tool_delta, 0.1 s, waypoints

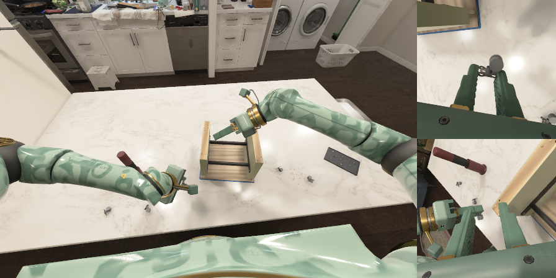R 38 396 320, -77 63 -2, 45 58 68, 31. L -103 545 212, 16 90 40, -38 43 -82, 22. Base. Camera 680, 0 79 61, 100 0 0

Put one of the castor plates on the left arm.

R500500500500499501500 L506439461519509467478
